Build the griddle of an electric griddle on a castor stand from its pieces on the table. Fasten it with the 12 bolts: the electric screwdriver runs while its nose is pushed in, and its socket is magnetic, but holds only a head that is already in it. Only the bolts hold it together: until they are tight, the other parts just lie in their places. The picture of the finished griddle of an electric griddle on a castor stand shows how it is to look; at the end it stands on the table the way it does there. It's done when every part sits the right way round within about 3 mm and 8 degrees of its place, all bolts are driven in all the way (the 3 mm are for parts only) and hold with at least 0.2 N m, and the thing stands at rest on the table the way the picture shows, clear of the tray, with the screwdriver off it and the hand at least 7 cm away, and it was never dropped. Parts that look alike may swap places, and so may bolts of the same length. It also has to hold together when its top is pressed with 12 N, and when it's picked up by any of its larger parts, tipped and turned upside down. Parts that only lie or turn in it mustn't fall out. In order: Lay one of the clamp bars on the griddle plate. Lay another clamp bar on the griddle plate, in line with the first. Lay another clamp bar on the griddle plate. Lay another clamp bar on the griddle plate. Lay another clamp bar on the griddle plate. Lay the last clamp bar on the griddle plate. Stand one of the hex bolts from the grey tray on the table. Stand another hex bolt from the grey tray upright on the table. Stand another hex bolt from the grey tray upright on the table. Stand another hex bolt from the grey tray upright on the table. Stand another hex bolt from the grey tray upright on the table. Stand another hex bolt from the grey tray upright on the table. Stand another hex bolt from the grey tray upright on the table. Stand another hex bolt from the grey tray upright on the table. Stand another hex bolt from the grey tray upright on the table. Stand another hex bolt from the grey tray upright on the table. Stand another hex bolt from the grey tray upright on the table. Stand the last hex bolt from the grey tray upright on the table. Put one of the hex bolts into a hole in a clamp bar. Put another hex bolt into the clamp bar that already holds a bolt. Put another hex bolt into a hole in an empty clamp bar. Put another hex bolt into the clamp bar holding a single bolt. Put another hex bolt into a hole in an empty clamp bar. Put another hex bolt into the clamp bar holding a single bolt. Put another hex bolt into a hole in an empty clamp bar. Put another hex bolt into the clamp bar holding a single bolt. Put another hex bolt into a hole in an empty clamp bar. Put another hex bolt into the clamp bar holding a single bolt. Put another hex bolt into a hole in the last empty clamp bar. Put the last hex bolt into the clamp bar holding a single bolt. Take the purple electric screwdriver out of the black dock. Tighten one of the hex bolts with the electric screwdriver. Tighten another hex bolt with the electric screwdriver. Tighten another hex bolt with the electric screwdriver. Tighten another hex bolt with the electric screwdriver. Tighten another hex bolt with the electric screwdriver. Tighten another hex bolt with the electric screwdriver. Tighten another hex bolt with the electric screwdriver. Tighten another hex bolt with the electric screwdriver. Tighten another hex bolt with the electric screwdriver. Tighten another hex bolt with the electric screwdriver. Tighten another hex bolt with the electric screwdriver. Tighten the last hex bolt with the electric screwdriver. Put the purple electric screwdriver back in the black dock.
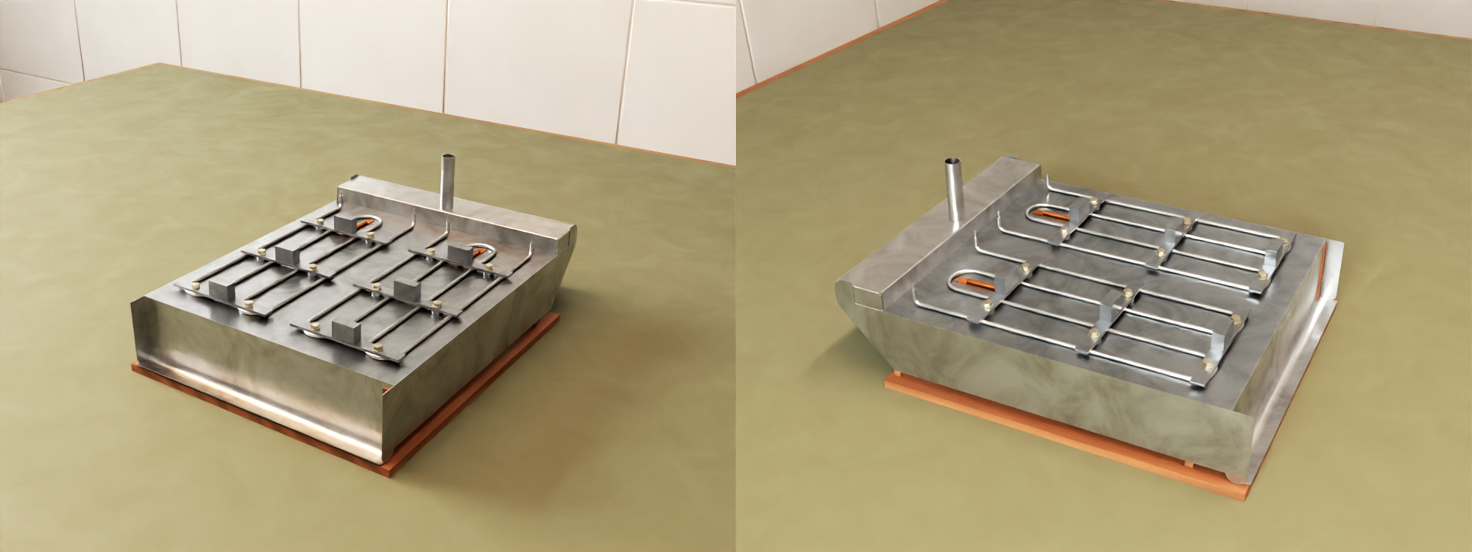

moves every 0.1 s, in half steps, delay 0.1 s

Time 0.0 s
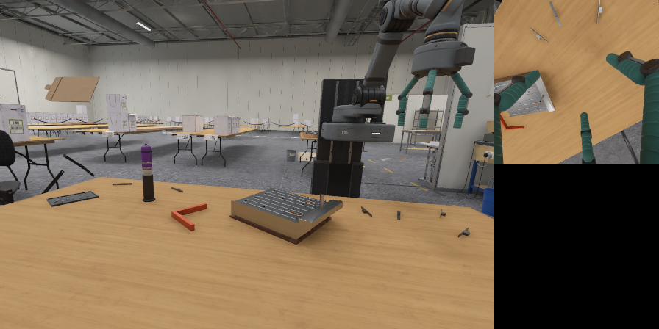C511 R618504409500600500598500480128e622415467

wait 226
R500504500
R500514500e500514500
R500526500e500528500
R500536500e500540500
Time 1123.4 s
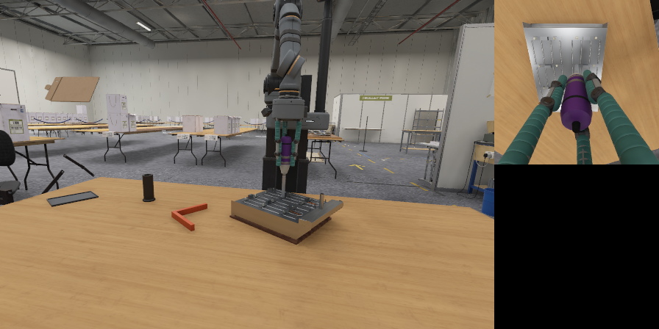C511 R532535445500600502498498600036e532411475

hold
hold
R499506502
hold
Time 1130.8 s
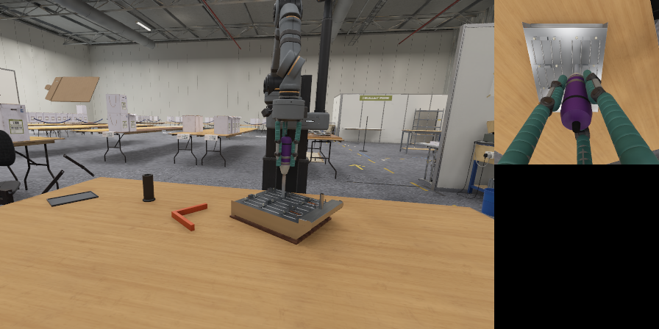C511 R532535445500600502498498600036e532411475

R499478502
R497470500
R496472495
R485484484500500497500
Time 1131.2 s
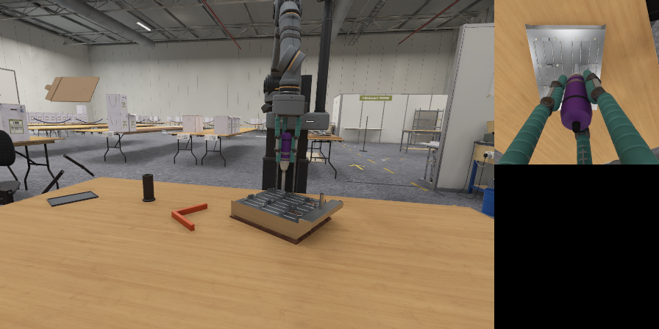C511 R532530445499600502498498600036e532409478

R468494469500500493500
R457498460500500490500
R451500458499500492500
R461502466499500494500
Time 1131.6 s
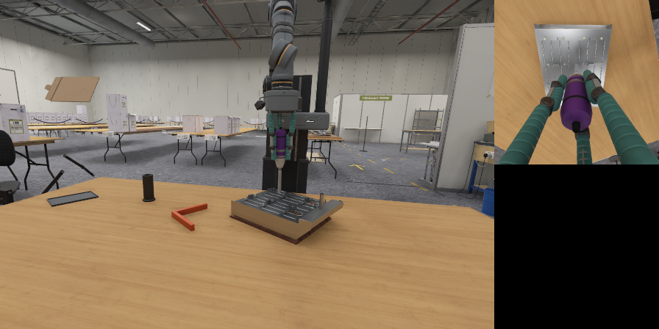C511 R525529438505600503498497600036e524413475

R477506478498500496500
R490508490
R497506498
R499504502
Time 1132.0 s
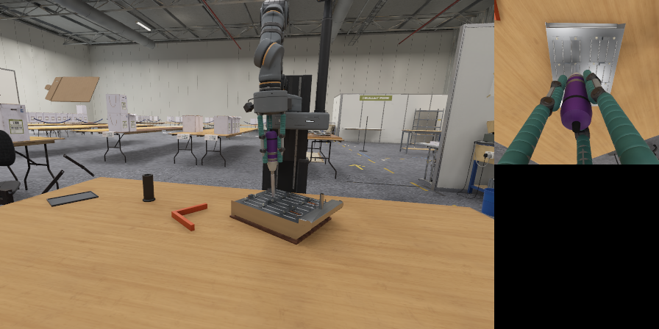C511 R520531434508600503498498600036e521415473

hold
hold
hold
hold
hold
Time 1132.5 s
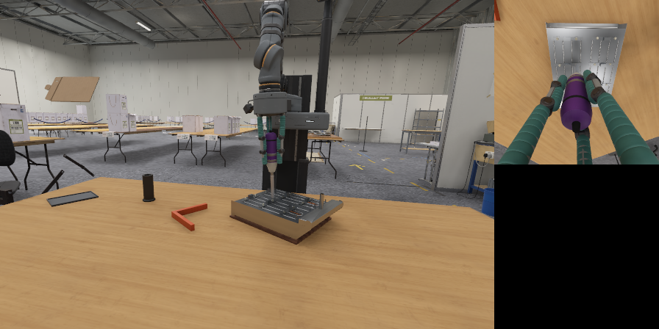C511 R520532434507600502498498600036e521415473

hold
hold
R500498500
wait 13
R498498499
hold
hold
hold
hold
hold
hold
hold
hold
hold
hold
hold
R499502502
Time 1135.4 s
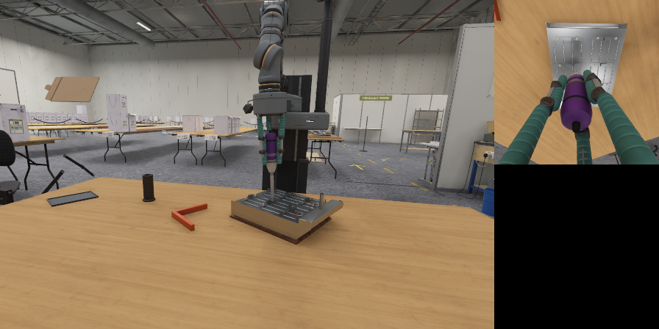C511 R520532434507600502498498600036e521416473

R499508502e499510502
R500510500
R500506500
R499498502
